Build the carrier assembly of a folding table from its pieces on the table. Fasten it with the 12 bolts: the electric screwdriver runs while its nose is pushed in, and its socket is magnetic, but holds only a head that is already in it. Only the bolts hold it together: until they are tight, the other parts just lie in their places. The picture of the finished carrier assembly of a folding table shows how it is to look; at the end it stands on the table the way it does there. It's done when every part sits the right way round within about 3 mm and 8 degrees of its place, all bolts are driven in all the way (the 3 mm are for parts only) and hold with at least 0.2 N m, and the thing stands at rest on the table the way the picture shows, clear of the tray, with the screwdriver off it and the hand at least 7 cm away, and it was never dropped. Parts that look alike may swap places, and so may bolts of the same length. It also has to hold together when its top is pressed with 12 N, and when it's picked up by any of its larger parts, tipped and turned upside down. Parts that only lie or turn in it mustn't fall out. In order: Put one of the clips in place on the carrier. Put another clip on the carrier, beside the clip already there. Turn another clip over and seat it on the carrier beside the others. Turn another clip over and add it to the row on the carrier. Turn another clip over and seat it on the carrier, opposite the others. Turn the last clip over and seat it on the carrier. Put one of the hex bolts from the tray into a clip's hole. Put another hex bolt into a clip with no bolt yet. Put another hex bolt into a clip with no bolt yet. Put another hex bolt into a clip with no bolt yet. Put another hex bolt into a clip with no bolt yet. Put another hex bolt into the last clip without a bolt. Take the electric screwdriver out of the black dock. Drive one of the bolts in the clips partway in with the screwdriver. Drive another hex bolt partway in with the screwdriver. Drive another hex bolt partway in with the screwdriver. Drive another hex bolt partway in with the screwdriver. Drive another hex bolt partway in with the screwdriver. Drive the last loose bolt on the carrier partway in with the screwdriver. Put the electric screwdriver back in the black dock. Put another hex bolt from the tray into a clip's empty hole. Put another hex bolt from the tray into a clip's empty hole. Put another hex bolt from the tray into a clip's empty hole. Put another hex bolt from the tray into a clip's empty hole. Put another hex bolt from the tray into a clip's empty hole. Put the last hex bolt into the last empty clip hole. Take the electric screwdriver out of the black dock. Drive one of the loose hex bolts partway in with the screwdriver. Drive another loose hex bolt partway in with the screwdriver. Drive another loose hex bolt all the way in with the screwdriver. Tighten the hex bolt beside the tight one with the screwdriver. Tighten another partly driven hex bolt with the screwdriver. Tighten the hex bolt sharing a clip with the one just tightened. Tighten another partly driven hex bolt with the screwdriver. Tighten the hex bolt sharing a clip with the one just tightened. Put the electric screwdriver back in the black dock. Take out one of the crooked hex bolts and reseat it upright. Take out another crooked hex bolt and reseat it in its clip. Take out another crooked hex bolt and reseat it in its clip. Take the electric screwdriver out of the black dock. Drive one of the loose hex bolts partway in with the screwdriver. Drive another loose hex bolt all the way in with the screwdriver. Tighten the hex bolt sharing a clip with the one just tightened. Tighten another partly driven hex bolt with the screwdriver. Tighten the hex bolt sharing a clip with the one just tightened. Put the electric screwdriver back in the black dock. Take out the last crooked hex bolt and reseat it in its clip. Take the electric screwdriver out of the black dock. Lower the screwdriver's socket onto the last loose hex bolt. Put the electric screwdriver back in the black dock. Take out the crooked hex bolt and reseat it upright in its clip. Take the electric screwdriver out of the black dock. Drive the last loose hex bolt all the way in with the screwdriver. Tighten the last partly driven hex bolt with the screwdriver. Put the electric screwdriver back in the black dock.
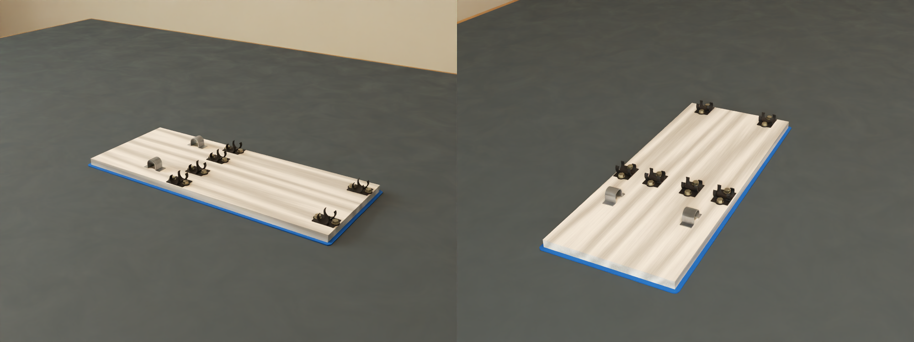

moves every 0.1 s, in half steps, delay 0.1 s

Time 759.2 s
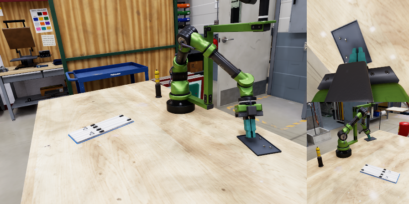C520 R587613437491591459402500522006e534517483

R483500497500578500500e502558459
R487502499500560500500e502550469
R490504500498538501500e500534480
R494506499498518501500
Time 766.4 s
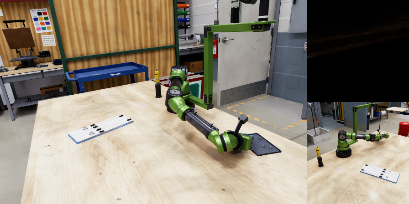C520 R586614439567534566430500571014e514576469

hold
hold
hold
hold
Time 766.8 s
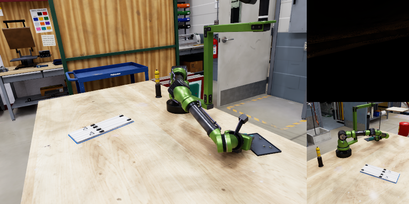C520 R586614439567534566430500571014e520564467

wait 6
R500500500500500500486
hold
hold
hold
hold
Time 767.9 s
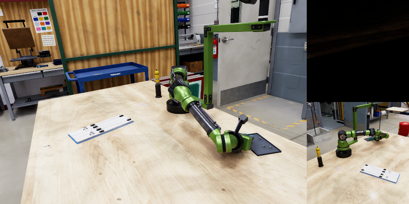C520 R586614439567534566430500571006e520565467

hold
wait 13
R500496500
R500490500
R498478501
